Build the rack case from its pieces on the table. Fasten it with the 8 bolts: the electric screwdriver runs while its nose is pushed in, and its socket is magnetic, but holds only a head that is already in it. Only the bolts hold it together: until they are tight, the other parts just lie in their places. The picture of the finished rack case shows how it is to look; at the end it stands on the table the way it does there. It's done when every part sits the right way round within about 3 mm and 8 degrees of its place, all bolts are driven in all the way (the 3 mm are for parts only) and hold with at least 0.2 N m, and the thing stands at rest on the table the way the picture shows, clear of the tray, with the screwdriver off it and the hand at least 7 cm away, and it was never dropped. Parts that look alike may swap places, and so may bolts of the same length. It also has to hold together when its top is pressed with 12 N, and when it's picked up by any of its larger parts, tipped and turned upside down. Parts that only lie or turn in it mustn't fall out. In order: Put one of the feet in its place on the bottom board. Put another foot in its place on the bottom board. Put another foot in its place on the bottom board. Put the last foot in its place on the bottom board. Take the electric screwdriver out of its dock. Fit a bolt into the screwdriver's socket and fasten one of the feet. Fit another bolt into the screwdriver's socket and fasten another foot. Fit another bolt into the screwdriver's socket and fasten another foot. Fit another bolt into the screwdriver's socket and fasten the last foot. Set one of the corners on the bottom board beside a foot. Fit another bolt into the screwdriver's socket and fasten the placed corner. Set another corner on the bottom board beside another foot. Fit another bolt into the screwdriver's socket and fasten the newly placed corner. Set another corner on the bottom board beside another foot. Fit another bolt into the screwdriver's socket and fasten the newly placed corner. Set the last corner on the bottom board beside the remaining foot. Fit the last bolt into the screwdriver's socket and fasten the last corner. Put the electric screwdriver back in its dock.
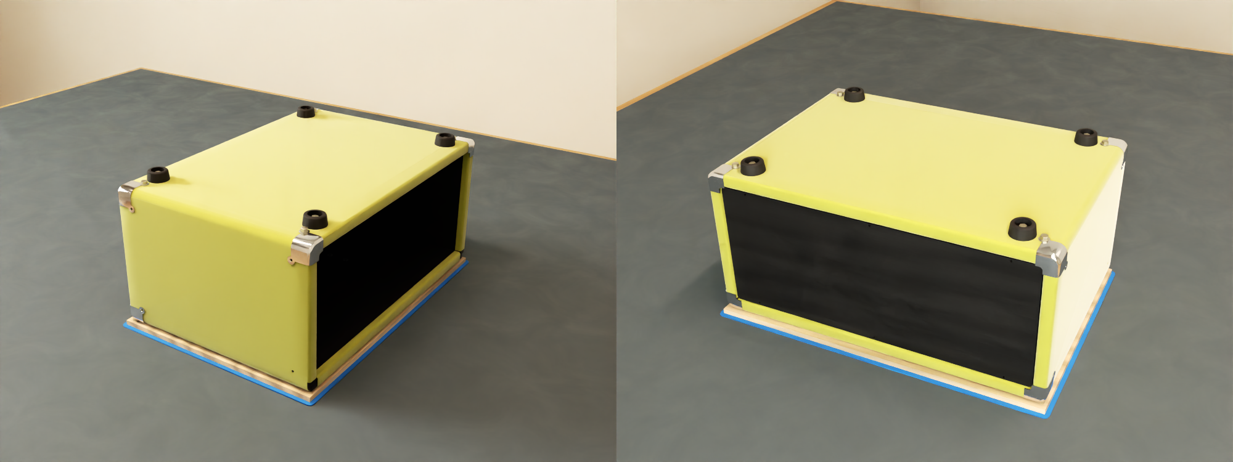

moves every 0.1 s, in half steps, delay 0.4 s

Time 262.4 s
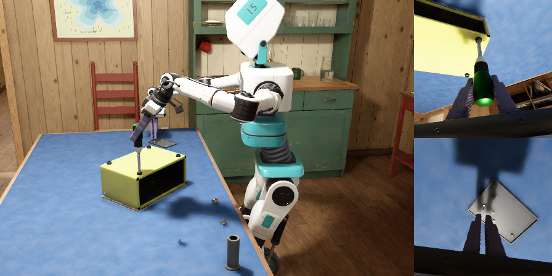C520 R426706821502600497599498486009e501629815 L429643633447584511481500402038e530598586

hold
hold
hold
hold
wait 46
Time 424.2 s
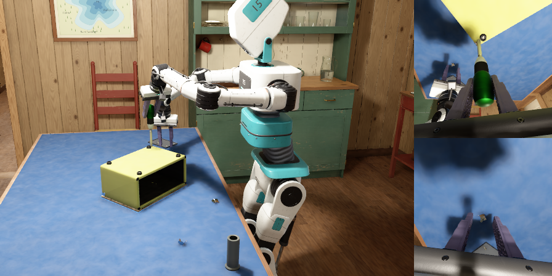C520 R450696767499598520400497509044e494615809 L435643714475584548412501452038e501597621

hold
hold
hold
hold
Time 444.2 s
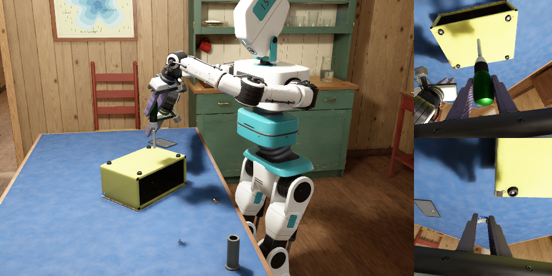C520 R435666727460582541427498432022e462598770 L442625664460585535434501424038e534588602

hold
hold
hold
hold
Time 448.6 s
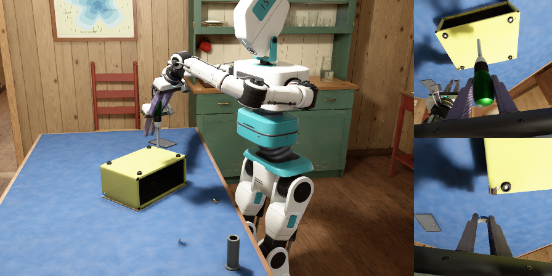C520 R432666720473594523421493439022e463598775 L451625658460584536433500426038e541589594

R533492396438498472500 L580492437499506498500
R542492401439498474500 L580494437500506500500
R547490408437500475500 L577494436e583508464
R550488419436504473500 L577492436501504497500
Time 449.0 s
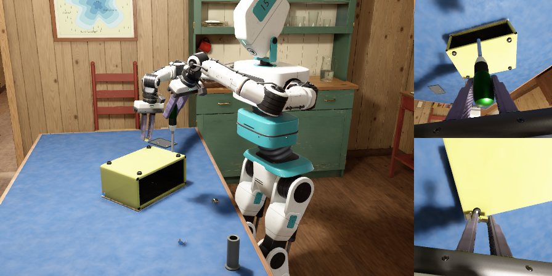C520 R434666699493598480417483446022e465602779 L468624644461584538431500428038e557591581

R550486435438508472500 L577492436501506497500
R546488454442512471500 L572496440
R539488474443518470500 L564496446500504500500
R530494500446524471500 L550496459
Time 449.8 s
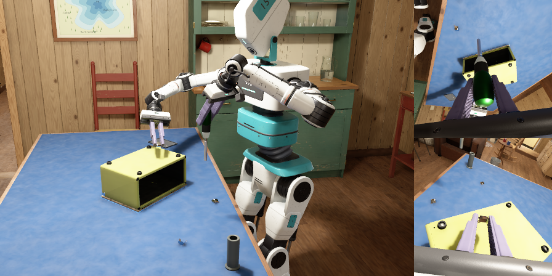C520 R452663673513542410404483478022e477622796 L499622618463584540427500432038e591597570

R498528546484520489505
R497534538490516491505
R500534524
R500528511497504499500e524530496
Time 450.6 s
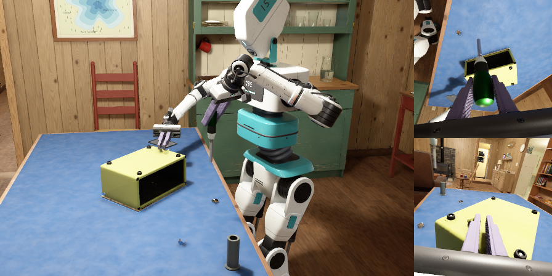C520 R452673689489514402401499511012e498634812 L501621616463584540427500432038e594596570

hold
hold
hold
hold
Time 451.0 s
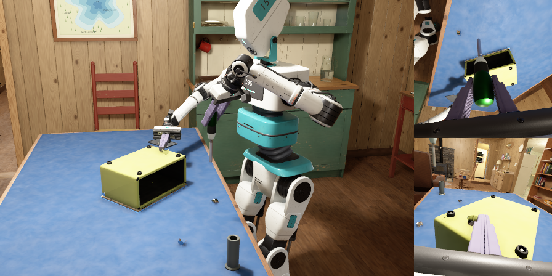C520 R452673689488514402401499512000e499635812 L501621616463584540427500432038e594595570

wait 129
R500498500500500500538
R500492500
R500482500501500502500
R500474500503498507500e501490506
R502472499509496516505e501486506
R503474497516494526500
R502480495520490537500e486472504
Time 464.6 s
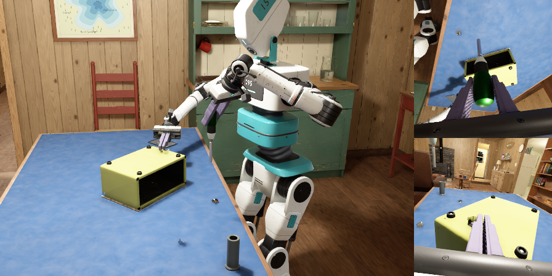C520 R452672689488514402401499512025e498634812 L501621616463584540427500432038e594595570

R504490494525486548500
R505498491530482555500
R506500493531478556500
R504500494530474555500
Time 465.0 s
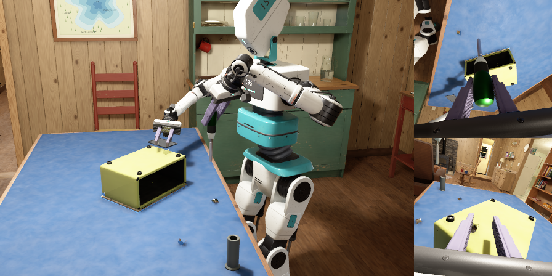C520 R453666689489521403402483507041e497629813 L501621616463584540427500432038e594595570

R505500496532472554500
R503500497531472552500
R501500497532468549500
R503500497532466549500
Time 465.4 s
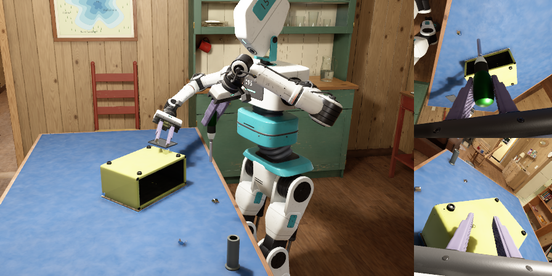C520 R453666687491538408418445485041e491621812 L501621616463584540427500432038e594595570

R503500497531462547500
R505500496531460546500
R503500497532458543500
R504500498531456541500
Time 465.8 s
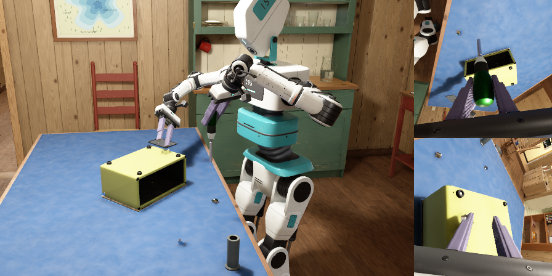C520 R453665687493556417451426454041e486621808 L501621616463584540427500432038e594595570

R504498498531454537500
R504498498530452535500
R504500498530450533500
R504500498531448530500
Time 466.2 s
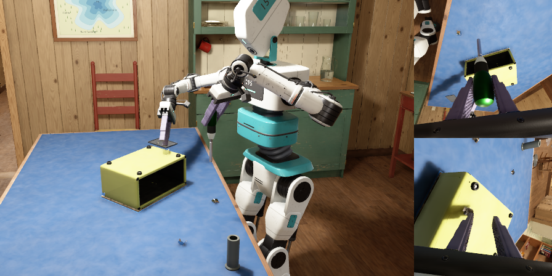C520 R453664686495572431495431428041e480623800 L501621616463584540427500432038e594595570

R504498498530446529500
R504500500531446526500
R504500500529444522500
R503500501530442520500
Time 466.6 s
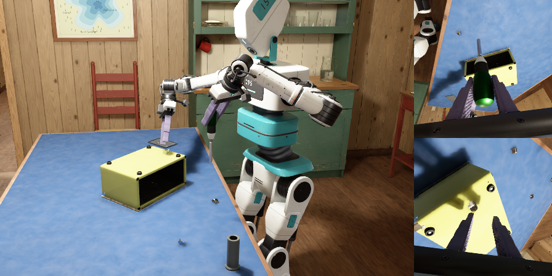C520 R453664685497585448541453421041e472623789 L501621616463584540427500432038e594595570

R503502501529442518500e477474447
R504502500528442514500
R504502500528440510500
R503504501529438507500
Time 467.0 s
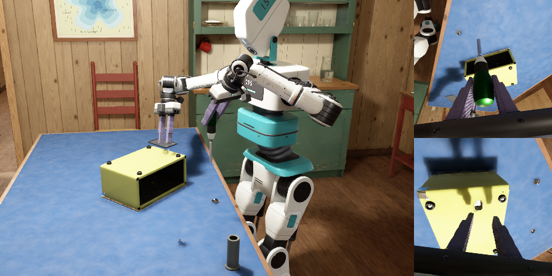C520 R454663684498594467578481440041e466620777 L501621616463584540427500432038e594595570

R503506503528438505500
R503506503526442504500e490480452
R502508504522448501500
R501506502519458498500
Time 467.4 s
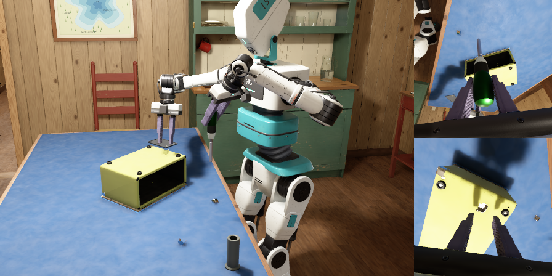C520 R455663683499599488598498479041e463615765 L501621616463584540427500432038e594595570

R501506502514472498500e498478475
R500504500508484499500
R500502500503492501500e498484496
hold
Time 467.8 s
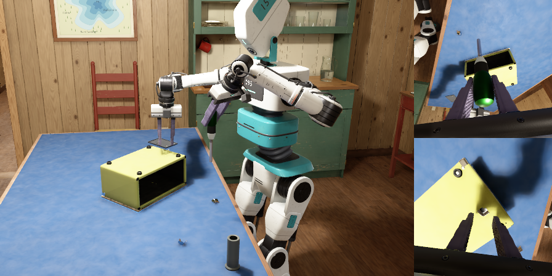C520 R456665683499600507598500521041e461612755 L501621616463584540427500432038e593596570

hold
hold
hold
hold
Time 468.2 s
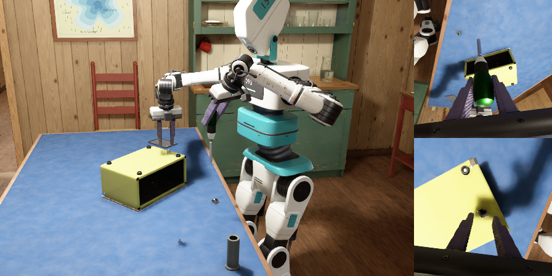C520 R456666683498599512595498532041e461609753 L501622616463584540427500432038e594595570

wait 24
R500502500500502500500
R500506500500506500500
R498512501499510498500
R499518503499512498500
R499520503500512500500
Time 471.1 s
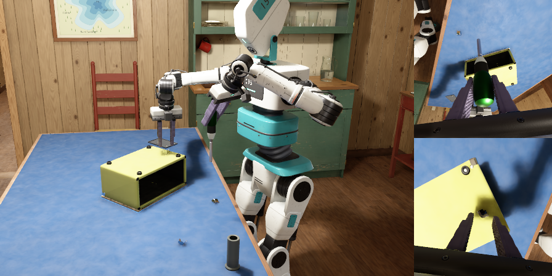C520 R456666683498599512595498531041e461609753 L501621616463584540427500432038e594595570

R499522503500512500500
R498518501500508500500
R498514501500504500500
R500508500
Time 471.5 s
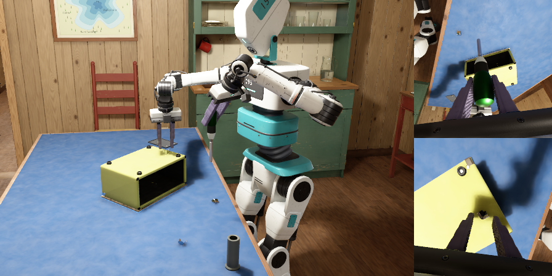C520 R456670683500599512597497523041e461611754 L501621616463584540427500432038e594595570

hold
hold
R500500500498500501495
hold
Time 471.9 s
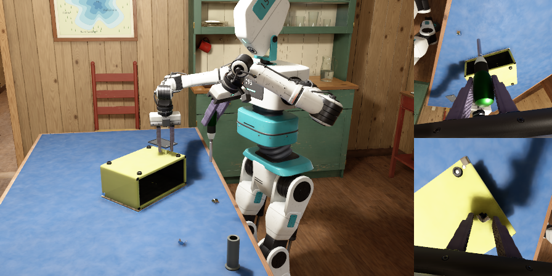C520 R455673683501599512598497519041e461612754 L501621616463584540427500432038e594595570

R500500500500500500500
R502500499500500500495
hold
R500500500500500500495
hold
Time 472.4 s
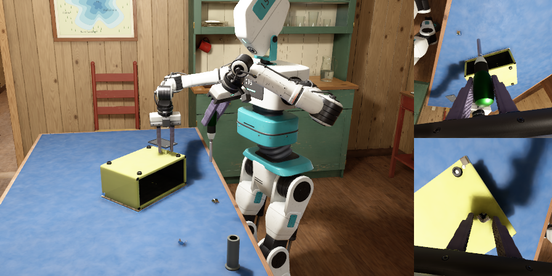C520 R455673684500599511598498519036e461612754 L501621616463584540427500432038e594595570

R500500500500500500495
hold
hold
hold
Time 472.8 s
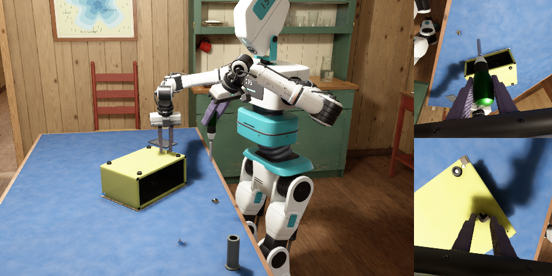C520 R456673683500599511598498519031e461612754 L501621616463584540427500432038e594595570

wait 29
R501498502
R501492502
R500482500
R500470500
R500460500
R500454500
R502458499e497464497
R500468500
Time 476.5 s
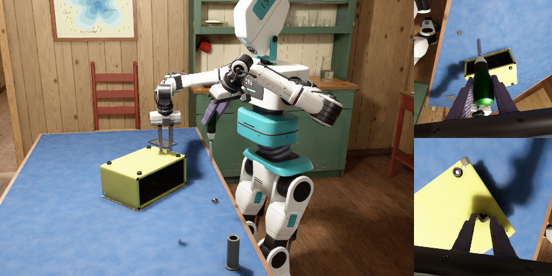C520 R456670683500599511598498519031e461611754 L501621616463584540427500432038e594595570

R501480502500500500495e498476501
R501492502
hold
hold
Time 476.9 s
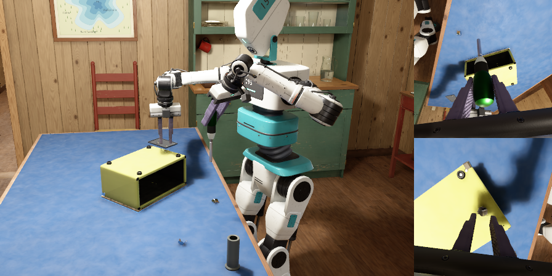C520 R456661683500599511598498519026e461605754 L501621616463584540427500432038e594595570

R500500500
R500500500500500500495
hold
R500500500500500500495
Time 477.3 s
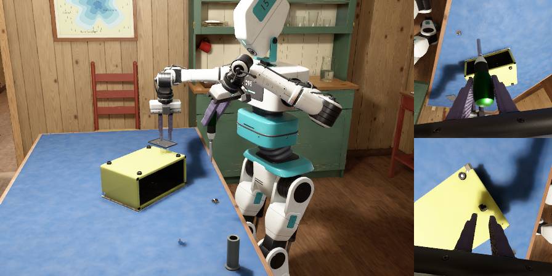C520 R456659684500599511598498519023e460603754 L501621616463584540427500432038e593596570

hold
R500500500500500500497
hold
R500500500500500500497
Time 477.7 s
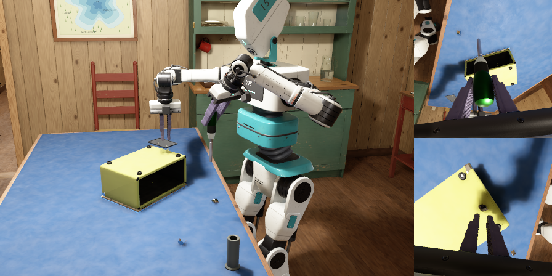C520 R456659684500599511598498519011e460603754 L501621616463584540427500432038e593596570

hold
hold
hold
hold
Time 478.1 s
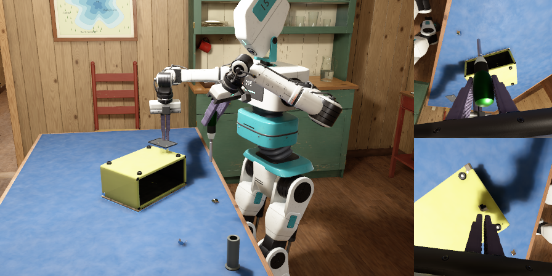C520 R456659684500599511598498519000e460603754 L501621616463584540427500432038e593596570

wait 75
R501500502500500500540
R499506503500504500540
R498514505500510500540
R497522508500516500540
R498524510500518500500
R498522510500516500500
R497518508500514500500
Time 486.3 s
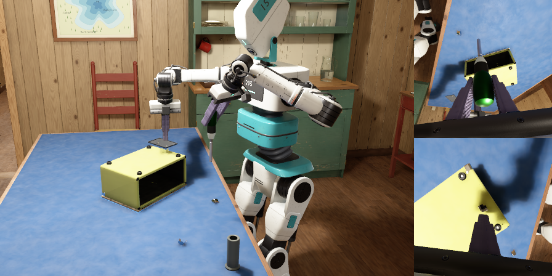C520 R455660684500599511599498517012e461604755 L501621616463584540427500432038e593596570

hold
hold
R500500500
hold
